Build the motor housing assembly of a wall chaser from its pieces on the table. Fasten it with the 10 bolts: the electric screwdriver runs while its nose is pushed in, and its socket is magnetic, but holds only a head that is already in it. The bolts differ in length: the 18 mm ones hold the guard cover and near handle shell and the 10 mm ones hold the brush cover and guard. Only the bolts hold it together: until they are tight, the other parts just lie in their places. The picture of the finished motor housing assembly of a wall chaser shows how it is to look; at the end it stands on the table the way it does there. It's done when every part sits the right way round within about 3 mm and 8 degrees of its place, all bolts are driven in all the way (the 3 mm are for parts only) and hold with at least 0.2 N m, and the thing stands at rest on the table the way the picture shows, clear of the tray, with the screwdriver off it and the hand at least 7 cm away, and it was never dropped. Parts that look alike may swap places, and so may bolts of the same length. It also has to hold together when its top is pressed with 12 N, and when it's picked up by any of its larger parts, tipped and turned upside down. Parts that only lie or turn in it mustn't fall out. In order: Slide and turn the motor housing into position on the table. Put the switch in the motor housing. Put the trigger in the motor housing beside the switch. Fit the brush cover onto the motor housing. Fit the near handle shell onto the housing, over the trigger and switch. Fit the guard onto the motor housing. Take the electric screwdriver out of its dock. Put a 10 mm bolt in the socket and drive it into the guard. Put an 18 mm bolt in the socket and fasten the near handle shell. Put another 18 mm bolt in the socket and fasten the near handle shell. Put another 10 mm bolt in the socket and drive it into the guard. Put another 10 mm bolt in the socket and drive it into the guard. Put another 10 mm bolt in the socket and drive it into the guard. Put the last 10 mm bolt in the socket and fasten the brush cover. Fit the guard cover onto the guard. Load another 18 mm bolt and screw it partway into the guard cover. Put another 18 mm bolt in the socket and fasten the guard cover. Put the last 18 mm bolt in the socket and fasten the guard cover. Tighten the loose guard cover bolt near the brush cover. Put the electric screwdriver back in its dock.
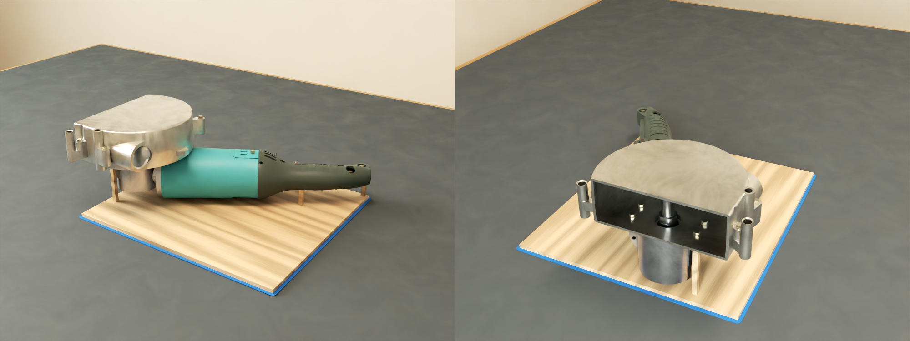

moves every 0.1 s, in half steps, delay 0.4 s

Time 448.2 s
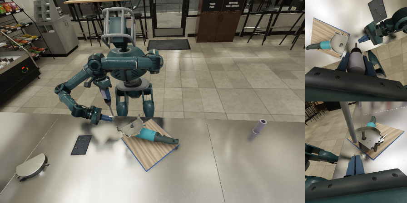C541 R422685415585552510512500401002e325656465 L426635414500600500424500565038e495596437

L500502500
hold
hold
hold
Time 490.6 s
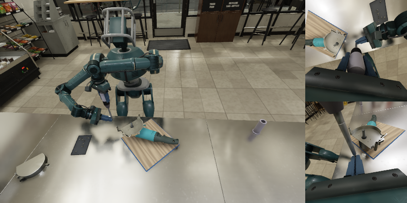C541 R421685415584554511513501401002e326657466 L422641416500600500418500557038e494595438

hold
hold
hold
hold
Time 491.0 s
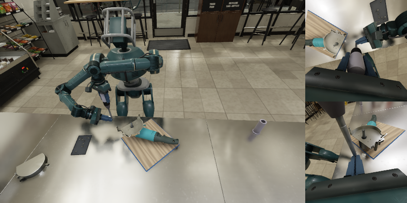C541 R421685415584554511513501401002e326657466 L422642416500600500418500557038e494596438

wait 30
R500502500500500500510
hold
hold
L501498502
hold
R496496500
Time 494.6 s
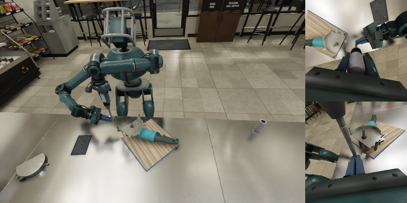C541 R421686415584554511513501401008e326657466 L422643416500600500418500557038e494596437

R490492498
R479486497 L500492500
R466482493498498501500 L500488500
R451476489496498506500 L501480502
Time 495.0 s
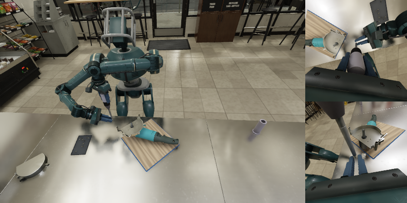C541 R421686415584554511513501401012e326658466 L422643416500600500418500557038e494596437

R438472484495498513503 L504474500
R423478476493496527500 L514468496
R412488466488492541496 L523466492
R402502455484490551500 L542470487
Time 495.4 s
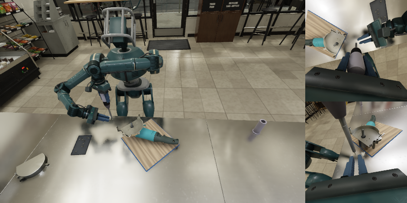C541 R415683414583554511513500401012e324656467 L422641416500600500418500557038e494596438

R401518447484488556500 L562476481
R405536442484486560500 L581482474
R408550439484486562500 L594488470
R417564439486486561500 L602494469
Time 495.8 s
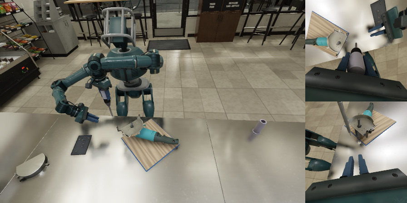C541 R398679408568572509518496402011e322649467 L426635415499600500418500557038e495593439

R429572447488486556500 L604496468
R446576459490488546503 L606498467
R462574471493492536500 L605500465
R478568481495494522496 L605504465
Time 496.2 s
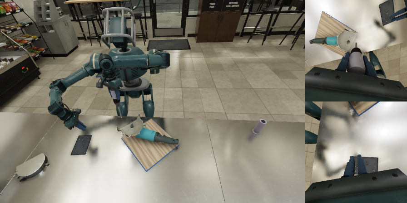C541 R378686395532595505529495404010e325645460 L443632409499600500418499557038e509593439

R489562490498496510500 L605506465
R495550498 L605508465
R498536501 L601510467
R501524502 L604512468
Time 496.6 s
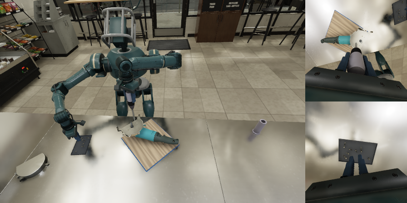C541 R368701387502600500536500407013e330646454 L465633402499600500418499557038e525596441

R502516499 L606514467
L606520467
L602524469
L599528470
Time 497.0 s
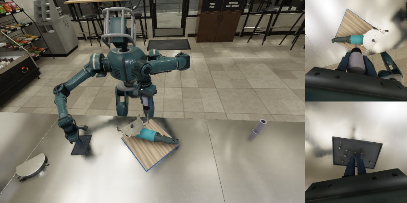C541 R367711387500600500538500407008e332650453 L488635395499600500418499557038e538600445

L591532474
L578538478
L564540482
L544544486e512514508
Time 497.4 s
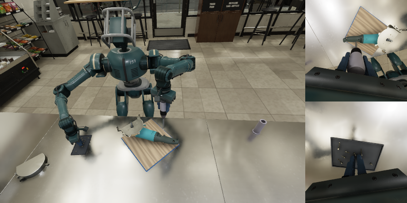C541 R367712387500600500538500407008e332650453 L510640388499600500418499557038e547605449

Re497494499 L528544489
L513538494
L505530497
L500518500
